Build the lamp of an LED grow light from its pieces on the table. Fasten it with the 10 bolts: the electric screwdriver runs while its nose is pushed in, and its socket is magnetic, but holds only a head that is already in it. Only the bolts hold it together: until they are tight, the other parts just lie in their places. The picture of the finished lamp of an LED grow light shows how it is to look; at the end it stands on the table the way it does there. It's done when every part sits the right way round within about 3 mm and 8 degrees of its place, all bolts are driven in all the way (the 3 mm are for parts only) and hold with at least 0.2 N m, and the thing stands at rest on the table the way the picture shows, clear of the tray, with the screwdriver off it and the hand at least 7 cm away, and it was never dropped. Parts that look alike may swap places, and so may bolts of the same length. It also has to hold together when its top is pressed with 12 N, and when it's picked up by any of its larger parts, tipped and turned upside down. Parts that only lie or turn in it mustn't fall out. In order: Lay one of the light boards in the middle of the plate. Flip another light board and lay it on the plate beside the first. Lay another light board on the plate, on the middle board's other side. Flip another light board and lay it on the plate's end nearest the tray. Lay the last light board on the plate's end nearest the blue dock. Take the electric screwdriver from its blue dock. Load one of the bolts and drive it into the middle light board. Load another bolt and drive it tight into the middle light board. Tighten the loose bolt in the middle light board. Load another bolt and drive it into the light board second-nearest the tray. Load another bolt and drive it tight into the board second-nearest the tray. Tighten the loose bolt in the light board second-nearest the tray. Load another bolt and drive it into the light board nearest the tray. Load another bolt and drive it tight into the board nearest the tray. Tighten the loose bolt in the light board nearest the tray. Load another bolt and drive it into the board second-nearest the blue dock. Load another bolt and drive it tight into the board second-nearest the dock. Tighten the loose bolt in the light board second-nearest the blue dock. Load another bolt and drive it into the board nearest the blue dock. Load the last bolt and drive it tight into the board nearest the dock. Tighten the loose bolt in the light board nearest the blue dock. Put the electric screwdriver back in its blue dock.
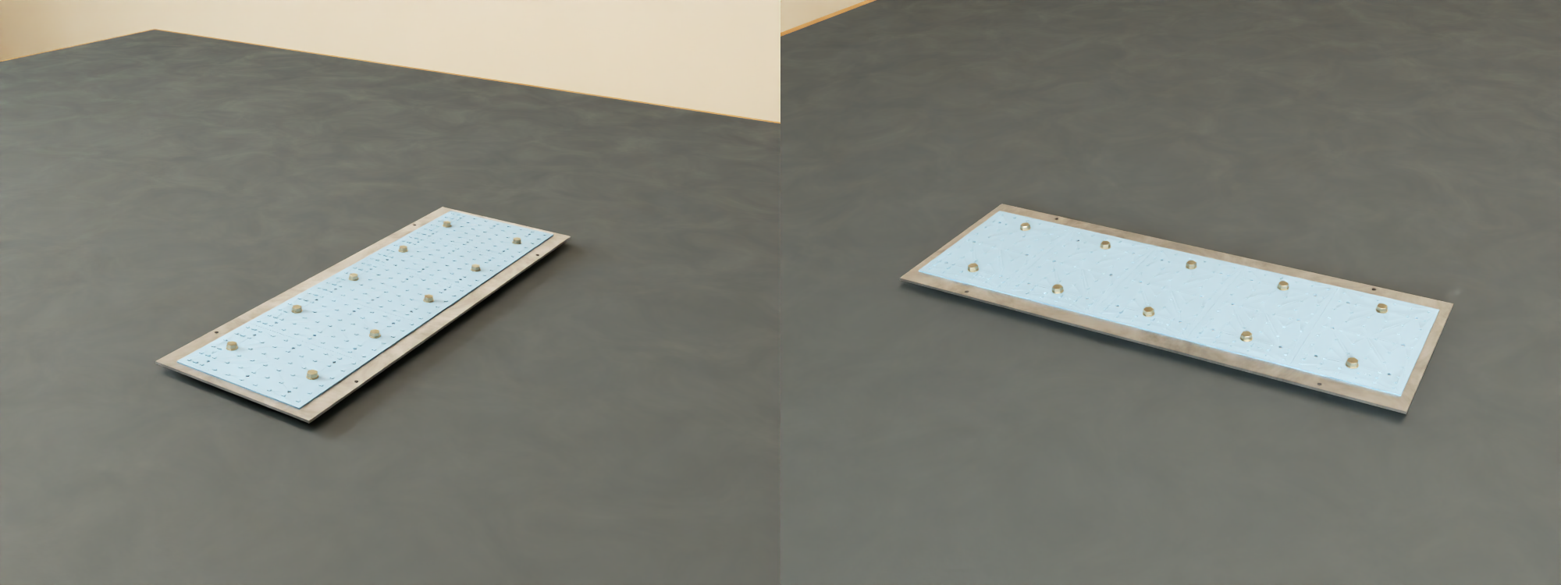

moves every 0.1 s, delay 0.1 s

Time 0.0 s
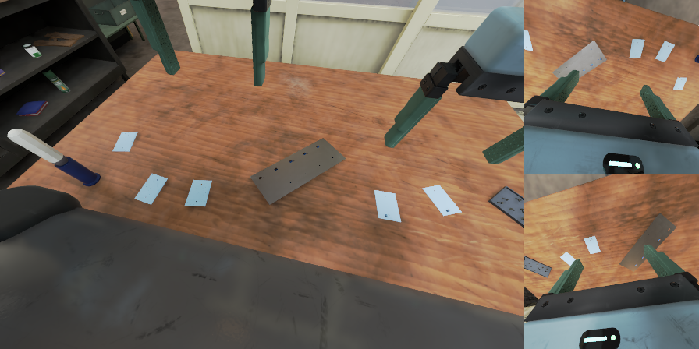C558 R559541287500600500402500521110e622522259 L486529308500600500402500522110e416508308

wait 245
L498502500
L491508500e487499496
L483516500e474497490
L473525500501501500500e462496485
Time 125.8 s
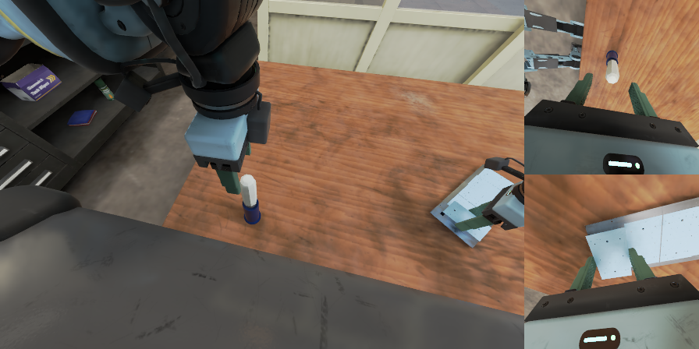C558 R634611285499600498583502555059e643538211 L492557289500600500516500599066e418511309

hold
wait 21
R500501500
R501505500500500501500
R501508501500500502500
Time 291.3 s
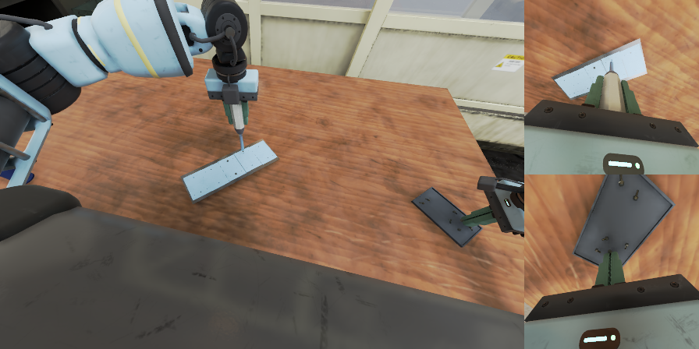C558 R640615285500600499526501597002e643545210 L485581345500600500600500495030e415531312

hold
L500501500
hold
hold
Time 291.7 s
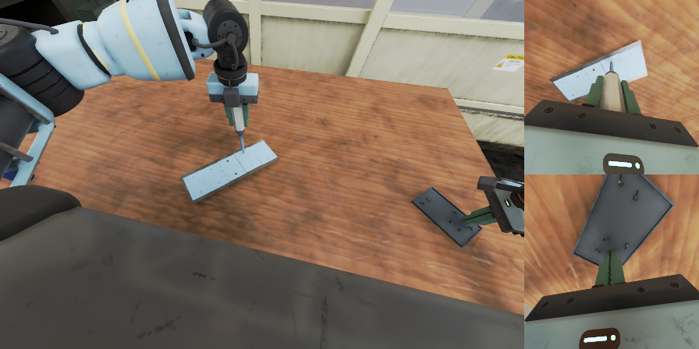C558 R640615285500600499526501597002e643545210 L485583345500600500600500495030e415532312

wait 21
L500501500
L500502500e500506500
L500502500
hold
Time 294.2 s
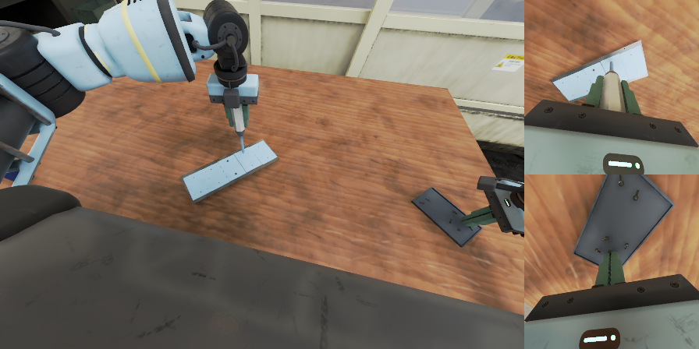C558 R640615285500600499526501597002e643545210 L485584345500600500600500495030e415533312

L500500500
hold
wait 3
L500500499
L499501498e499505500
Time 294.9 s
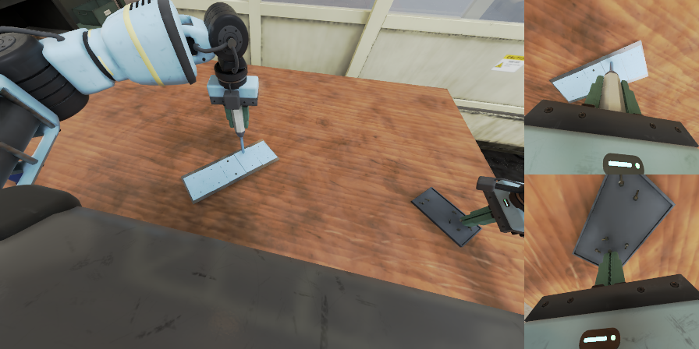C558 R640615285500600499526501597002e643545210 L485585345500600500600500495030e415534312

hold
hold
hold
hold
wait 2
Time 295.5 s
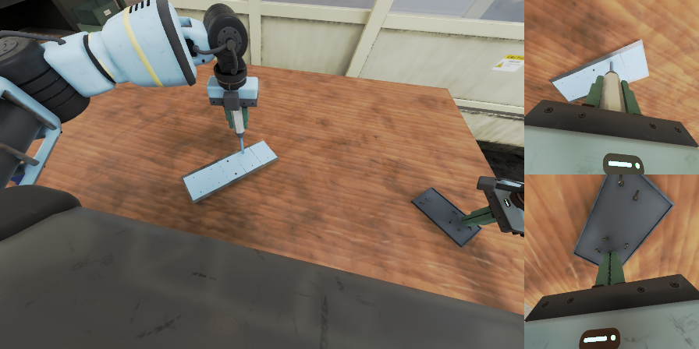C558 R640615285500600499526501597002e643545210 L485585345500600500600500495030e414535312

hold
L500501500
L500504500
L500506499e500508500
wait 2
L500504500
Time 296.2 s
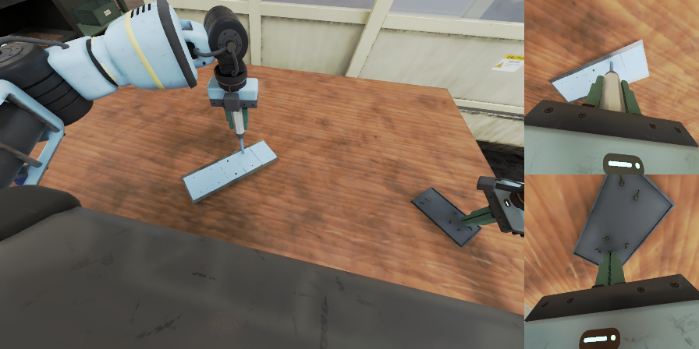C558 R640615285500600499526501597002e643545210 L485586345500600500600500495030e414537313

hold
hold
hold
hold
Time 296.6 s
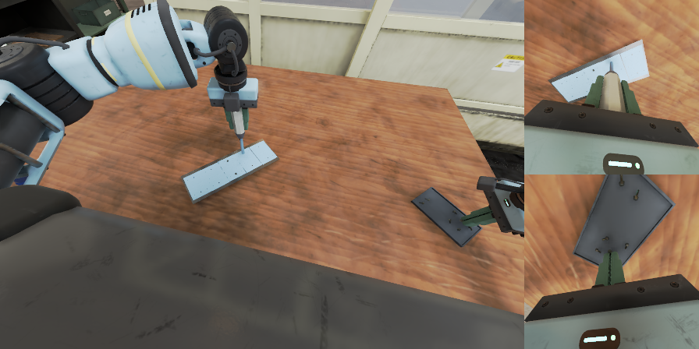C558 R640615285500600499526501597002e643545210 L485586345500600500600500495030e414537313

hold
L500504500
hold
hold
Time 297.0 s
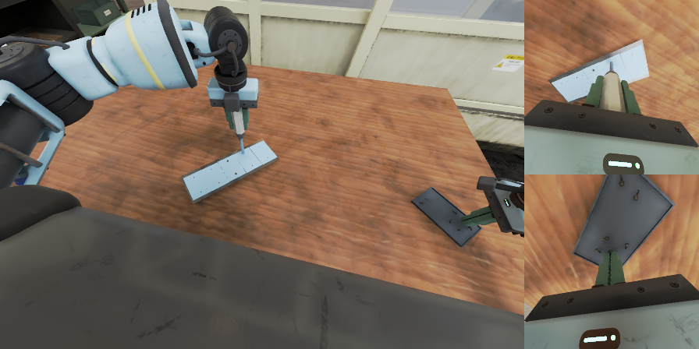C558 R640615285500600499526501597002e643545210 L485586345500600500600500495030e414537313

L500504500
hold
hold
hold
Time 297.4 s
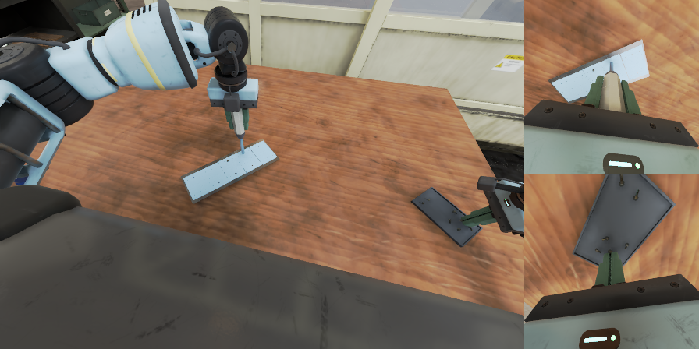C558 R640615285500600499526501597002e643545210 L485586345500600500600500495030e415537313

hold
hold
hold
hold
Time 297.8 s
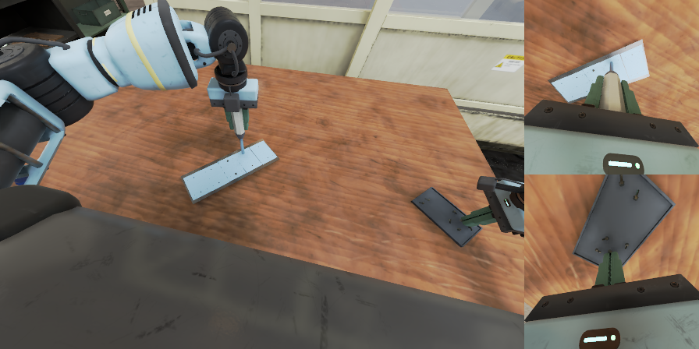C558 R640615285500600499526501597002e643545210 L485586345500600500600500495030e415537313

hold
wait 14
R499497501 L499503499501500499500
R497488501500499502500 L498501495505500498500
R490480503499498506500 L496500492509500497500
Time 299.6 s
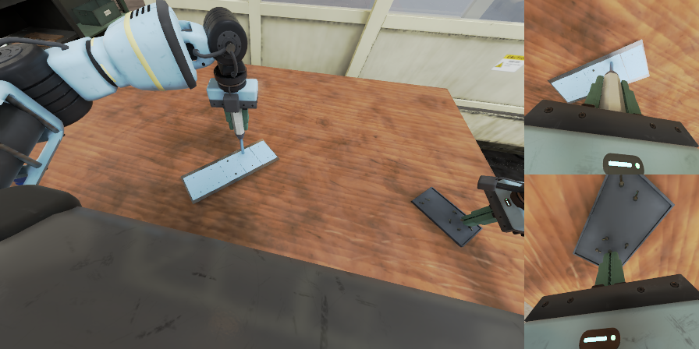C558 R639613285499600499525501597002e643545210 L484586344501600503600499495030e412537312

R476477506498497511500e500494507 L495502488512500496500
R462480510498496515500 L494504486514500495500e474508490
R453485513498495516500 L494505484516500494500
R449490514498494517500 L494506484516500494500
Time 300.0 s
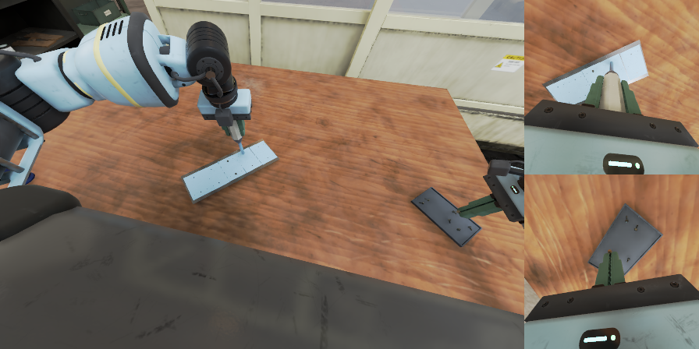C558 R627605288483598497520507598002e643543213 L482587339508598521600493494030e405538309

R447494515499495517500 L494506485516500494500
R448497516500496517500 L495506486514500495500
R447498516500496516500 L496505489511500496500
R446498516500495516500e493509524 L498502492507500497500
